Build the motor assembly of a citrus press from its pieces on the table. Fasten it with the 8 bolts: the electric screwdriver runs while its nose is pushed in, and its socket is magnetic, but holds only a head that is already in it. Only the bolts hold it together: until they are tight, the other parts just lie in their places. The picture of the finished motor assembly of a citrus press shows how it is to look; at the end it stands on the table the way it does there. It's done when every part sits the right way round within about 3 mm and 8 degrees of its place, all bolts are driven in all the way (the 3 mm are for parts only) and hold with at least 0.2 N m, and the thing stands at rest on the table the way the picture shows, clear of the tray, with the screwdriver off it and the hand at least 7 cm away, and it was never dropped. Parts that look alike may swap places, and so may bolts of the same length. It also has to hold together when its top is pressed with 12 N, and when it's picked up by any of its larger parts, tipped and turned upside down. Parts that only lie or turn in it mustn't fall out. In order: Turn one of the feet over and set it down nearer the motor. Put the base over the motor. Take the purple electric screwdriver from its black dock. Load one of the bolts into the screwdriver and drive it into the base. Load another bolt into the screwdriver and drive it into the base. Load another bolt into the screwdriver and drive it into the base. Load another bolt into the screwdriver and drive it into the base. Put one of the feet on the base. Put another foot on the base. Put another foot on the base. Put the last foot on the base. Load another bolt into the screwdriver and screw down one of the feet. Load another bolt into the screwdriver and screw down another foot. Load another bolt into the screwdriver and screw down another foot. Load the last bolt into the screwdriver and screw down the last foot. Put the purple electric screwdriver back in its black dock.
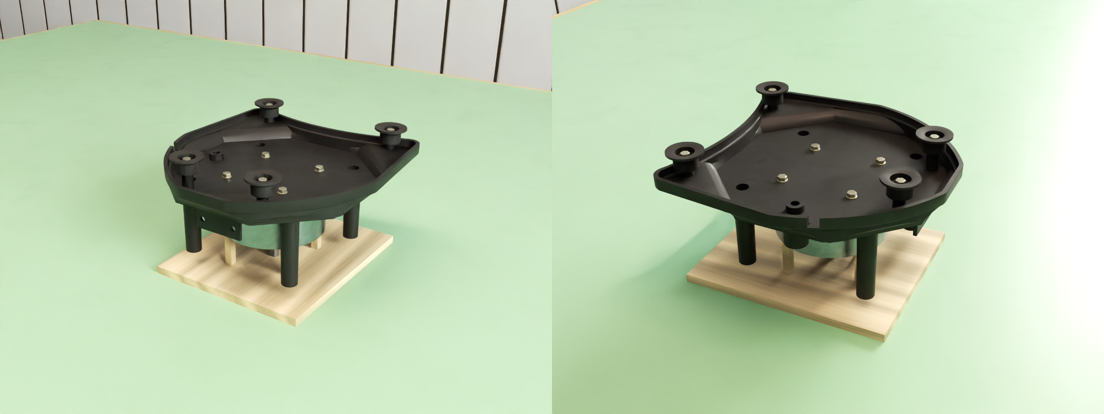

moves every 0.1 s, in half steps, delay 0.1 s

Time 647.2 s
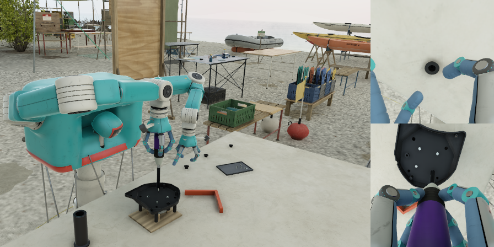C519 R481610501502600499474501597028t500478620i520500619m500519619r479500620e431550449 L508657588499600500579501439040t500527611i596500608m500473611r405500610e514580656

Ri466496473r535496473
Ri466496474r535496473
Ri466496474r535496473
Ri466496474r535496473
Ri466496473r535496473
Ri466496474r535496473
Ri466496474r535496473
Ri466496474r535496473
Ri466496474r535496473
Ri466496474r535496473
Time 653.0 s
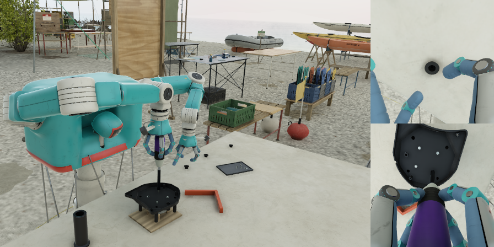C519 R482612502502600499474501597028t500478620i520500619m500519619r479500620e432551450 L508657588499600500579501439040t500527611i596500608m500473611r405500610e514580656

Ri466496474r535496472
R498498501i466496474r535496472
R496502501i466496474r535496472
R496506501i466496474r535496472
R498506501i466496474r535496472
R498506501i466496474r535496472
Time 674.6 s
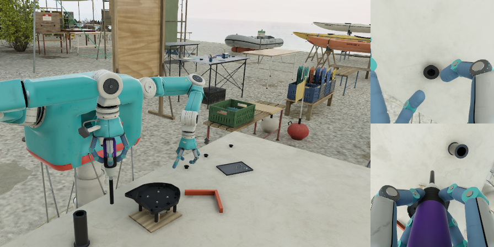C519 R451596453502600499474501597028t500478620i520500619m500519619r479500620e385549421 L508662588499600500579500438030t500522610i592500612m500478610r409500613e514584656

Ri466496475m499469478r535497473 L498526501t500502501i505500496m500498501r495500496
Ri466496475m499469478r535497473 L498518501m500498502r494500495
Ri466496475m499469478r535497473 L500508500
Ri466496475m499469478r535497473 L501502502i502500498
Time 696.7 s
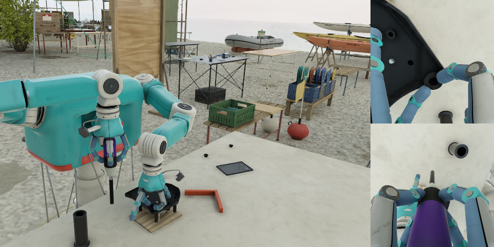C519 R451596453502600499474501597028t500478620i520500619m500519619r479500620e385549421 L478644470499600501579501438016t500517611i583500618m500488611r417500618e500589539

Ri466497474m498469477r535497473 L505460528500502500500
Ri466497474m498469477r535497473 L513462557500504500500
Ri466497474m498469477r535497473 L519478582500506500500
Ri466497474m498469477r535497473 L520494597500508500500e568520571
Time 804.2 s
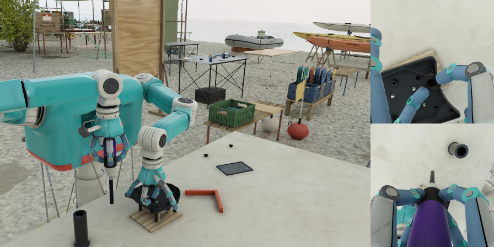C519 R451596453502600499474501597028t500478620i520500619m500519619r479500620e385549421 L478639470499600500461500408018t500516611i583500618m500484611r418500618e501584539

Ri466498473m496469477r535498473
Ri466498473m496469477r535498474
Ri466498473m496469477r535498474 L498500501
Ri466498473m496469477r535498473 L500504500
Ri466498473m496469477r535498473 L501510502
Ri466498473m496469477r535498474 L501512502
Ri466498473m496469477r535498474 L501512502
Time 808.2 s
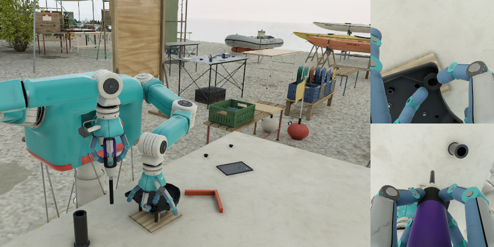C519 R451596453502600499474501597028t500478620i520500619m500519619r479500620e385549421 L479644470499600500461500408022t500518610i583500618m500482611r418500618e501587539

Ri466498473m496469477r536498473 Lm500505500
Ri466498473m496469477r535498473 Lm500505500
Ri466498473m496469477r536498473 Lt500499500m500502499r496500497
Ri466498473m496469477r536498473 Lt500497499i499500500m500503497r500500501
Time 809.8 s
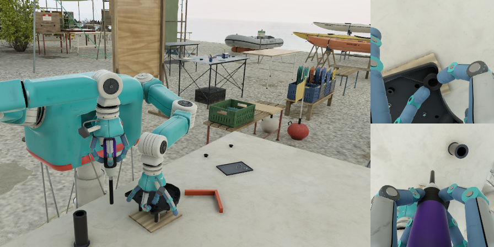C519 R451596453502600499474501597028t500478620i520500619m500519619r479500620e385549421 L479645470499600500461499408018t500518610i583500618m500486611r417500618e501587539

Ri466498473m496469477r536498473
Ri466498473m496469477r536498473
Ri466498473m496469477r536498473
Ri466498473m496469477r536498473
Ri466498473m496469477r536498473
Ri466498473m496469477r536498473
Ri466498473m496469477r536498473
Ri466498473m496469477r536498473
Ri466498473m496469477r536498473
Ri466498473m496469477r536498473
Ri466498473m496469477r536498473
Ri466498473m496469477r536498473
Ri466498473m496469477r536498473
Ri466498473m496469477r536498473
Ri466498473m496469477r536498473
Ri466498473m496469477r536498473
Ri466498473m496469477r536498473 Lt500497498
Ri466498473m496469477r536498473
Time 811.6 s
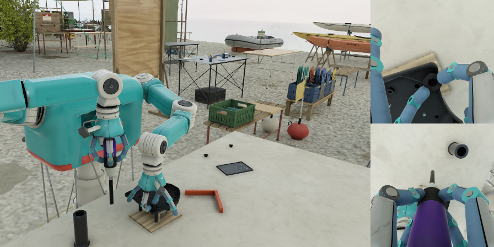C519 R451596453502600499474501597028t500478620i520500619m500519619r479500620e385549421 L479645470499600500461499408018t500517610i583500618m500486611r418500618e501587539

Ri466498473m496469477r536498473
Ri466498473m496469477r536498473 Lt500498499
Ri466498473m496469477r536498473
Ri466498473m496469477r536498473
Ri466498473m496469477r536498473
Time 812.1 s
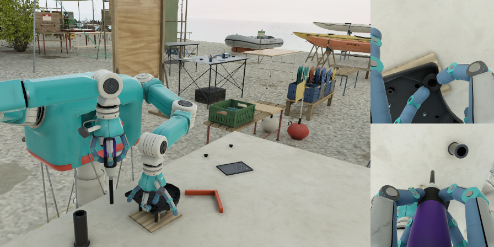C519 R451596453502600499474501597028t500478620i520500619m500519619r479500620e385549421 L479645470499600500461500408019t500517610i583500618m500485611r418500618e501587539

Ri466498473m496469477r536498473
Ri466498473m496469477r536498473
Ri466498473m496469477r536498473
Ri466498473m496469477r536498473
Ri466498473m496469477r536498473
Ri466498473m496469477r536498473
Ri466498473m496469477r536498473
Ri466498473m496469477r536498473
Ri466498473m496469477r536498473
Ri466498473m496469477r536498473
Ri466498473m496469477r536498473
Ri466498473m496469477r536498473
Ri466498473m496469477r536498473
Ri466498473m496469477r536498473
Ri466498473m496469477r536498473
Ri466498473m496469477r536498473
Ri466498473m496469477r536498473
Ri466498473m496469477r536498473
Ri466498473m496469477r536498473
Ri466498473m496469477r536498473
Ri466498473m496469477r536498473
Ri466498473m496469477r536498473
Ri466498473m496469477r536498473
Ri466498473m496469477r536498473
Ri466498473m496469477r536498473
Ri466498473m496469477r536498473
Ri466498473m496469477r536498473
Ri466498473m496469477r536498473
Ri466498473m496469477r536498473
Ri466498473m496469477r536498473
Ri466498473m496469477r536498473
Ri466498473m496469477r536498473
Ri466498473m496469477r536498473
Ri466498473m496469477r536498473
Ri466498473m496469477r536498473
Ri466498473m496469477r536498473
Ri466498473m496469477r536498473
Ri466498473m496469477r536498473
Ri466498473m496469477r536498473
Ri466498473m496469477r536498473
Ri466498473m496469477r536498473
Ri466498473m496469477r536498473
Ri466498473m496469477r536498473
Ri466498473m496469477r536498473
Ri466498473m496469477r536498473
Ri466498473m496469477r536498473
Ri466498473m496469477r536498473
Ri466498473m496469477r536498473
Ri466498473m496469477r536498473
Ri466498473m496469477r536498473
Ri466498473m496469477r536498473
Ri466498473m496469477r536498473
Ri466498473m496469477r536498473
Ri466498473m496469477r536498473
Ri466498473m496469477r536498473
Ri466498473m496469477r536498473
Ri466498473m496469477r536498473
Ri466498473m496469477r536498473
Ri466498473m496469477r536498473
Ri466498473m496469477r536498473
Ri466498473m496469477r536498473
Ri466498473m496469477r536498473 Lm500504498
Ri466498473m496469477r536498473
Ri466498473m496469477r536498473
Ri466498473m496469477r536498473
Ri466498473m496469477r536498473
Ri466498473m496469477r536498473
Ri466498473m496469477r536498473
Ri466498473m496469477r536498473
Ri466498473m496469477r536498473
Ri466498473m496469477r536498473
Ri466498473m496469477r536498473
Ri466498473m496469477r536498473
Ri466498473m496469477r536498473
Ri466498473m496469477r536498473
Ri466498473m496469477r536498473
Ri466498473m496469477r536498473
Ri466498473m496469477r536498473
Ri466498473m496469477r536498473
Ri466498473m496469477r536498473
Ri466498473m496469477r536498473 L498496501m500503498
Ri466498473m496469477r536498473 Lt500499500m500501499
Ri466498473m496469477r536498473 Lt500501500m500499500
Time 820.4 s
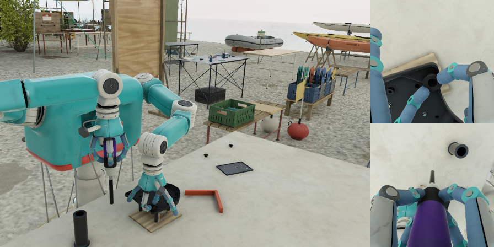C519 R451596453502600499474501597028t500478620i520500619m500519619r479500620e385549421 L479645470499600500461500408019t500517610i583500618m500485611r418500618e501587539

Ri466498473m496469477r536498473
Ri466498473m496469477r536498473 Lm500499500
Ri466498473m496469477r536498473
Ri466498473m496469477r536498473
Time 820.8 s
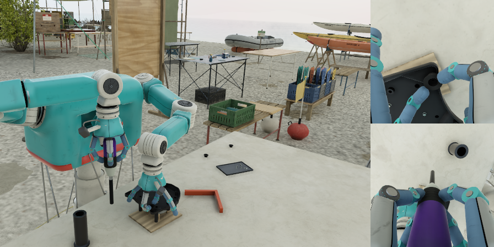C519 R451596453502600499474501597028t500478620i520500619m500519619r479500620e385549421 L479645470499600500461500408021t500518610i583500618m500484611r418500618e501587539

Ri466498473m496469477r536498473
Ri466498473m496469477r536498473
Ri466498473m496469477r536498473
Ri466498473m496469477r536498473 Lt500501500
Ri466498473m496469477r536498473
Ri466498473m496469477r536498473
Ri466498473m496469477r536498473
Ri466498473m496469477r536498473
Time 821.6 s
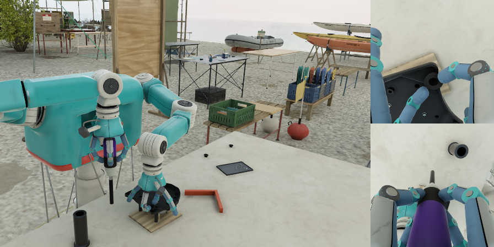C519 R451596453502600499474501597028t500478620i520500619m500519619r479500620e385549421 L479645470499600500461500408022t500519610i583500618m500484611r418500618e501587539

Ri466498473m496469477r536498473 Lt500500499
Ri466498473m496469477r536498473
Ri466498473m496469477r536498473
Ri466498473m496469477r536498473 Lt500499500
Ri466498473m496469477r536498473
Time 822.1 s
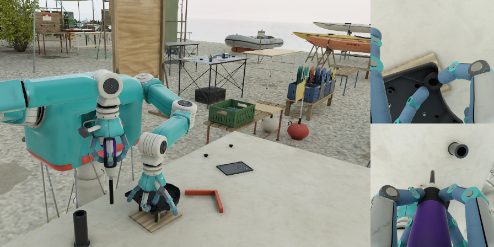C519 R451596453502600499474501597028t500478620i520500619m500519619r479500620e385549421 L479645470499600500461500408021t500519609i583500618m500484611r418500618e501587539

Ri466498474m496469477r536498473
Ri466498474m496469477r536498473
Ri466498473m496469477r536498473
Ri466498473m496469477r536498473 Lt500500501
Ri466498473m496469477r536498473
Ri466498474m496469477r536498473
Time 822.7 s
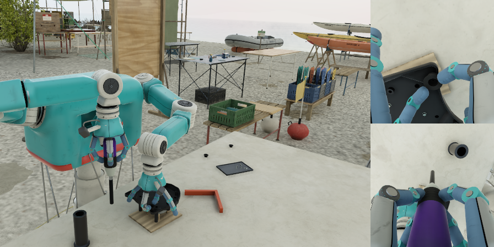C519 R451596453502600499474501597028t500478620i520500619m500519619r479500620e385549421 L479645470499600500461500408021t500518610i583500618m500484611r418500618e501587539

Ri466498474m496469477r536498473
Ri466498473m496469477r536498473
Ri466498473m496469477r536498473
Ri466498473m496469477r536498473
Ri466498474m496469477r536498473
Ri466498474m496469477r536498473
Ri466498473m496469477r536498473
Ri466498473m496469477r536498473 Lt500501499
Ri466498473m496469477r536498473
Ri466498474m496469477r536498473
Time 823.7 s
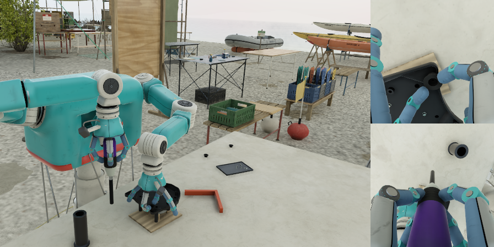C519 R451596453502600499474501597028t500478620i520500619m500519619r479500620e385549421 L479645470499600500461500408021t500519610i583500618m500484611r418500618e501587539

Ri466498474m496469477r536498473
Ri466498473m496469477r536498473
Ri466498473m496469477r536498473
Ri466498473m496469477r536498473 Lt500499500
Ri466498474m496469477r536498473 Lt500499501
Ri466498474m496469477r536498473
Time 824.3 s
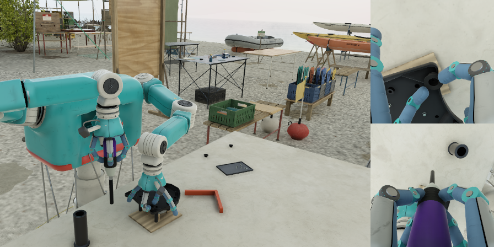C519 R451596453502600499474501597028t500478620i520500619m500519619r479500620e385549421 L479645470499600500461500408021t500519610i583500618m500484611r418500618e501587539

Ri466498473m496469477r536498473
Ri466498473m496469477r536498473
Ri466498474m496469477r536498473
Ri466498474m496469477r536498473
Ri466498474m496469477r536498473
Ri466498473m496469477r536498473
Ri466498473m496469477r536498473
Ri466498474m496469477r536498473
Ri466498474m496469477r536498473
Ri466498474m496469477r536498473
Ri466498474m496469477r536498473
Ri466498474m496469477r536498473
Ri466498474m496469477r536498473
Ri466498474m496469477r536498473
Ri466498474m496469477r536498473
Ri466498474m496469477r536498473
Ri466498474m496469477r536498473
Ri466498474m496469477r536498473
Ri466498474m496469477r536498473
Ri466498474m496469477r536498473
Ri466498474m496469477r536498473
Ri466498474m496469477r536498473
Ri466498474m496469477r536498473
Ri466498474m496469477r536498473
Ri466498474m496469477r536498473
Ri466498474m496469477r536498473
Ri466498474m496469477r536498473
Ri466498474m496469477r536498473
Ri466498474m496469477r536498473
Ri466498474m496469477r536498473
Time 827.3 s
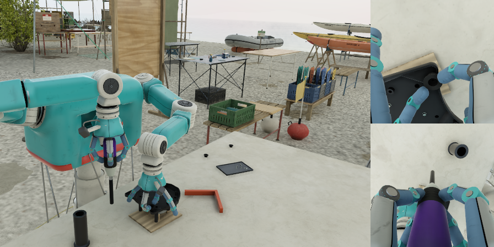C519 R451596453502600499474501597028t500478620i520500619m500519619r479500620e385549421 L479645470499600500461500408021t500518610i583500618m500484611r418500618e501587539

Ri466498474m496469477r536498473
Ri466498474m496469477r536498473
Ri466498474m496469477r536498473
Ri466498474m496469477r536498473
Ri466498474m496469477r536498473
Ri466498474m496469477r536498473
Ri466498474m496469477r536498473
Ri466498474m496469477r536498473
Ri466498474m496469477r536498473
Ri466498474m496469477r536498473
Ri466498474m496469477r536498473
Ri466498474m496469477r536498473
Ri466498474m496469477r536498473
Ri466498474m496469477r536498473
Ri466498474m496469477r536498473
Ri466498474m496469477r536498473
Ri466498474m496469477r536498473
Ri466498474m496469477r536498473
Ri466498474m496469477r536498473
Ri466498474m496469477r536498473
Ri466498474m496469477r536498473
Ri466498474m496469477r536498473
Ri466498474m496469477r536498473
Ri466498474m496469477r536498473
Ri466498474m496469477r536498473
Ri466498474m496469477r536498473
Ri466498474m496469477r536498473
Ri466498474m496469477r536498473
Ri466498474m496469477r536498473
Ri466498474m496469477r536498473
Ri466498474m496469477r536498473
Ri466498474m496469477r536498473
Ri466498474m496469477r536498473
Ri466498474m496469477r536498473
Ri466498474m496469477r536498473
Ri466498474m496469477r536498473
Ri466498474m496469477r536498473
Ri466498474m496469477r536498473
Ri466498474m496469477r536498473
Ri466498474m496469477r536498473
Ri466498474m496469477r536498473
Ri466498474m496469477r536498473
Ri466498474m496469477r536498473
Ri466498474m496469477r536498473
Ri466498474m496469477r536498473
Ri466498474m496469477r536498473
Ri466498474m496469477r536498473
Ri466498474m496469477r536498473
Ri466498474m496469477r536498473
Ri466498474m496469477r536498473
Ri466498474m496469477r536498473
Ri466498474m496469477r536498473
Ri466498474m496469477r536498473
Ri466498474m496469477r536498473
Ri466498474m496469478r536498473
Ri466498474m496469478r536498473
Ri466498474m496469477r536498473
Ri466498474m496469477r536498473 L501496502
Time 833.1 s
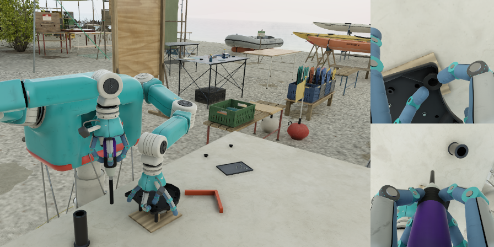C519 R451596453502600499474501597028t500478620i520500619m500519619r479500620e385549421 L479645470499600500461500408021t500518610i583500618m500484611r418500618e501587539

Ri466498474m496469477r536498473 L502496506
Ri466498474m496469478r536498473
Ri466498474m496469478r536498473
Rt499524486i466498474m496469477r536498473
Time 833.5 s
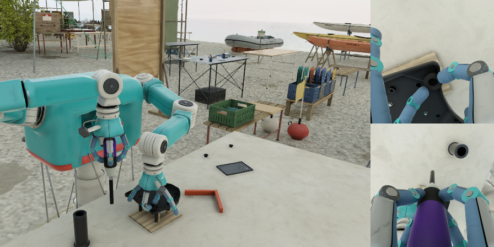C519 R451596453502600499474501597028t500478620i520500619m500519619r479500620e385549421 L479644470499600500461500408021t500518610i583500618m500484611r418500618e502587539

Rt499524486i466498474m496469477r536498473 Lt500502500m500499500
Ri466498474m496469477r536498473 Li505500497m500496500r495500497
Ri466498473m496469477r536498472 Li509500494r491500494
Rt499524485i466498473m496469477r536498472 Li510500493r490500493
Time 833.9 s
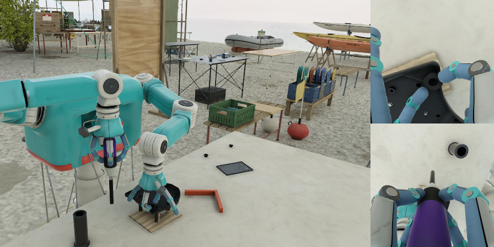C519 R451596453502600499474501597028t500478620i520500619m500519619r479500620e385549421 L479644470499600500461500408025t500520610i587500616m500481611r414500616e502587539

Rt499524485i466498473m496469477r536498472 Lt500500501i508500494r491500494
Ri466498474m496469478r536498473 Lm500499500
Ri466498474m496469478r536498473 Li503500497r497500497
Ri466498473m496469477r536498472
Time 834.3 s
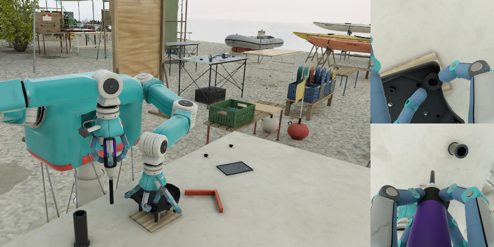C519 R451596453502600499474501597028t500478620i520500619m500519619r479500620e385549421 L479644470499600500461500408027t500520611i595500610m500480611r406500611e502587539

Ri466498473m496469477r536498472 Lr497500497
Ri466498473m496469477r536498472 Li503500497r497500497
Ri466498474m496469478r536498473 Li503500497
Ri466498474m496469478r536498473
Ri466498473m496469477r536498472
Ri466498473m496469477r536498472
Ri466498473m496469477r536498472
Ri466498474m496469478r536498473
Ri466498474m496469478r536498473
Ri466498473m496469477r536498472
Ri466498473m496469477r536498472
Rt499524485i466498473m496469477r536498472
Ri466498474m496469478r536498473
Ri466498474m496469478r536498473
Rt499524485i466498473m496469477r536498472
Rt499524485i466498473m496469477r536498472
Ri466498474m496469478r536498473
Ri466498474m496469478r536498473
Rt499524485i466498473m496469477r536498472
Rt499524485i466498473m496469477r536498472
Ri466498474m496469478r536498473
Ri466498474m496469478r536498473
Rt499524485i466498473m496469477r536498472
Rt499524485i466498473m496469477r536498472
Ri466498474m496469478r536498473
Ri466498474m496469478r536498473
Rt499524485i466498473m496469477r536498472
Rt499524485i466498473m496469477r536498472
Ri466498474m496469478r536498473
Ri466498474m496469478r536498473
Rt499524485i466498473m496469477r536498472
Rt499524485i466498473m496469477r536498472
Ri466498474m496469478r536498473
Ri466498474m496469478r536498473
Ri466498474m496469478r536498473
Rt499524485i466498473m496469477r536498472
Rt499524485i466498473m496469477r536498472
Ri466498474m496469478r536498473
Ri466498474m496469478r536498473
Ri466498474m496469478r536498473
Rt499524485i466498473m496469477r536498472
Rt499524485i466498473m496469477r536498472
Ri466498474m496469478r536498473
Ri466498474m496469478r536498473
Ri466498474m496469478r536498473
Rt499524485i466498473m496469477r536498472
Rt499524485i466498473m496469477r536498472
Ri466498474m496469478r536498473
Ri466498474m496469478r536498473
Ri466498474m496469478r536498473
Rt499524485i466498473m496469477r536498472
Rt499524485i466498473m496469477r536498472
Ri466498474m496469478r536498473
Ri466498474m496469478r536498473
Ri466498474m496469478r536498473
Rt499524485i466498473m496469477r536498472
Rt499524485i466498473m496469477r536498472
Ri466498474m496469478r536498473
Ri466498474m496469478r536498473
Ri466498474m496469478r536498473
Rt499524485i466498473m496469477r536498472
Rt499524485i466498473m496469477r536498472
Ri466498474m496469478r536498473
Ri466498474m496469478r536498473
Ri466498474m496469478r536498473
Rt499524485i466498473m496469477r536498472
Rt499524485i466498473m496469477r536498472
Ri466498474m496469478r536498473
Ri466498474m496469478r536498473
Ri466498474m496469478r536498473
Rt499524485i466498473m496469477r536498472
Rt499524485i466498473m496469477r536498472
Ri466498474m496469478r536498473
Ri466498474m496469478r536498473
Ri466498474m496469478r536498473
Rt499524485i466498473m496469477r536498472
Rt499524485i466498473m496469477r536498472 Lt500502500m500498500
Ri466498474m496469478r536498473 Lt500505500m500496500
Ri466498474m496469478r536498473 Lm500496500
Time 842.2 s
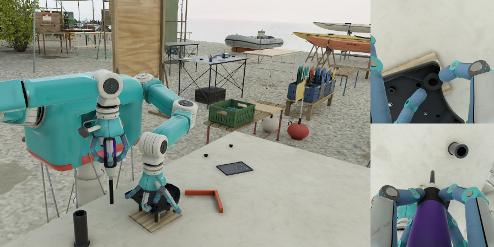C519 R451596453502600499474501597028t500478620i520500619m500519619r479500620e385549421 L479644470499600500461500408032t500523611i593500611m500477611r407500612e502587539

Ri466498474m496469478r536498473
Rt499524485i466498473m496469477r536498472
Rt499524485i466498473m496469477r536498472
Ri466498474m496469478r536498473
Ri466498474m496469478r536498473
Ri466498474m496469478r536498473
Rt499524485i466498473m496469477r536498472
Rt499524485i466498473m496469477r536498472
Ri466498474m496469478r536498473
Ri466498474m496469478r536498473
Ri466498474m496469478r536498473
Ri466498474m496469478r536498473
Rt499524485i466498473m496469477r536498472
Rt499524485i466498473m496469477r536498472
Ri466498474m496469478r536498473
Rt499524485i466498474m496469478r536498473
Ri466498474m496469478r536498473
Ri466498474m496469478r536498473
Ri466498474m496469478r536498473
Ri466498474m496469478r536498473
Ri466498474m496469478r536498473
Ri466498474m496469478r536498473
Ri466498474m496469478r536498473
Ri466498474m496469478r536498473
Ri466498474m496469478r536498473
Ri466498474m496469478r536498473
Ri466498474m496469478r536498473
Ri466498474m496469478r536498473
Ri466498474m496469478r536498473
Ri466498474m496469478r536498473
Ri466498474m496469478r536498473
Ri466498474m496469478r536498473
Ri466498474m496469478r536498473
Ri466498474m496469478r536498473
Ri466498474m496469478r536498473
Ri466498474m496469478r536498473
Ri466498474m496469478r536498473
Ri466498474m496469478r536498473
Rt499524485i466498474m496469478r536498473
Rt499524485i466498474m496469478r536498473
Rt499524485i466498474m496469478r536498473
Rt499524485i466498474m496469478r536498473
Rt499524485i466498474m496469478r536498473
Rt499524485i466498474m496469478r536498473
Rt499524485i466498474m496469478r536498473
Rt499524485i466498474m496469478r536498473
Rt499524485i466498474m496469478r536498473
Rt499524485i466498474m496469478r536498473
Rt499524485i466498474m496469478r536498473
Rt499524485i466498474m496469478r536498473
Rt499524485i466498474m496469478r536498473
Rt499524485i466498474m496469478r536498473
Rt499524485i466498474m496469478r536498473 L499494503t500502500m500498500
Rt499524485i466498474m496469478r536498473 L499482503
Rt499524485i466498474m496469478r536498473 L499466509500498500500t500501500
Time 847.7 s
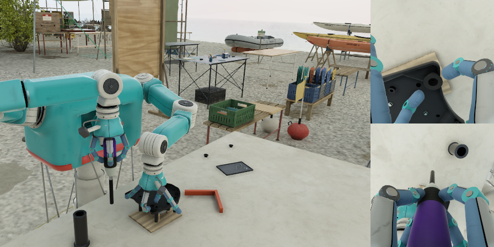C519 R451596453502600499474501597028t500478620i520500619m500519619r479500620e385549421 L479643470499600500461500408039t500526611i593500611m500474611r407500612e502586539

Rt499524485i466498474m496469478r536498473 L502454533500490500500
Rt499524485i466498474m496469478r536498473 L506454561500482500500
Rt499524485i466498474m496469478r536498473 L508468586500476500500
Rt499524485i466498474m496469478r536498473 L507486596500472500500
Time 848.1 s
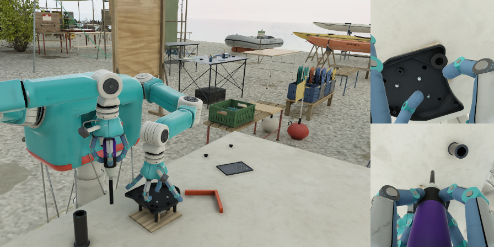C519 R451596453502600499474501597028t500478620i520500619m500519619r479500620e385549421 L480636479499600500470499405040t500527611i593500611m500474611r407500612e512583547

Rt499524485i466498474m496469478r536498473 L510494600502470499500
Rt499524485i466498474m496469478r536498473 L513496601503470501500
Rt499524485i466498474m496469478r536498473 L515498602503470501500
Rt499524485i466498474m496469478r536498473 L515500602500470500500
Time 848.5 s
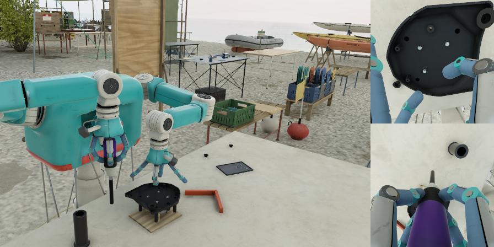C519 R451596453502600499474501597028t500478620i520500619m500519619r479500620e385549421 L483635503499600500494500400040t500527611i593500611m500474611r407500612e524585563

Rt499524485i466498474m496469478r536498473 L515504600500470500500
Rt499524485i466498474m496469478r536498473 L513516594502470499500
Rt499524485i466498474m496469478r536498473 L511544582503468501500
Rt499524485i466498474m496469478r536498473 L509570568503468501500
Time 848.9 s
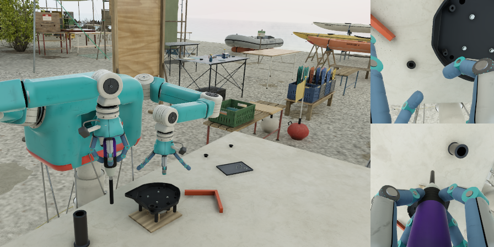C519 R451596453502600499474501597028t500478620i520500619m500519619r479500620e385549421 L486638521500600500514500401040t500527611i593500611m500474611r407500612e531588580

Rt499524485i466498474m496469478r536498473 L506582553500470500500
Rt499524485i466498474m496469478r536498473 L502576541500474500500
Rt499524485i466498474m496469478r536498473 L500554527500482500500
Rt499524485i466498474m496469478r536498473 L501530516500490500500
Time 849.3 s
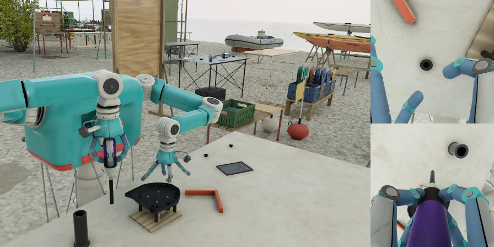C519 R451596453502600499474501597028t500478620i520500619m500519619r479500620e385549421 L487655532499600500535501406040t500527611i593500611m500474611r407500612e531598590

Rt499524485i466498474m496469478r536498473 L500512506
Rt499524485i466498474m496469478r536498473 L499500503
Rt499524485i466498474m496469478r536498473
Rt499524485i466498474m496469478r536498473
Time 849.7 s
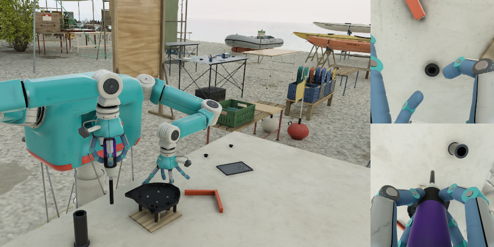C519 R451596453502600499474501597028t500478620i520500619m500519619r479500620e385549421 L488658533499600500537501407040t500527611i593500611m500474611r407500612e531599591

Rt499524485i466498474m496469478r536498473
Rt499524485i466498474m496469478r536498473
Rt499524485i466498474m496469478r536498473
Rt499524485i466498474m496469478r536498473
Rt499524485i466498474m496469478r536498473
Rt499524485i466498474m496469478r536498473
Rt499524485i466498474m496469478r536498473
Rt499524485i466498474m496469478r536498473
Rt499524485i466498474m496469478r536498473
Rt499524485i466498474m496469478r536498473
Rt499524485i466498474m496469478r536498473
Rt499524485i466498474m496469478r536498473
Rt499524485i466498474m496469478r536498473
Rt499524485i466498474m496469478r536498473
Rt499524485i466498474m496469478r536498473
Rt499524485i466498474m496469478r536498473
Rt499524485i466498474m496469478r536498473
Rt499524485i466498474m496469478r536498473
Rt499524485i466498474m496469478r536498473
Rt499524485i466498474m496469478r536498473 Lt500497500m500503500
Rt499524485i466498474m496469478r536498473 L499502503t500497499i502500498m500503499r497500497
Rt499524485i466498474m496469478r536498473 L499510503t500496498i499500500m500505498r499500500
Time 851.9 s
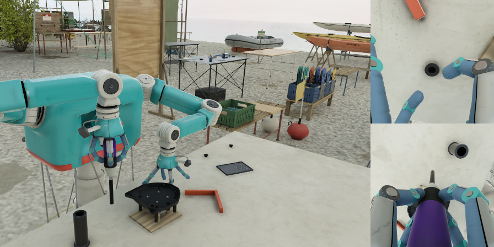C519 R451596453502600499474501597028t500478620i520500619m500519619r479500620e385549421 L488658533499600500537501407036t500524611i593500611m500475611r407500612e531599591

Rt499524485i466498474m496469478r536498473 L499520503i498500502m500504498r501500501
Rt499524485i466498474m496469478r536498473 L496526501i498500501r502500502
Rt499524485i466498474m496469478r536498473 L496528501t500501502i503500497m500498502r496500497
Rt499524485i466498474m496469478r536498473 L496524501i505500496
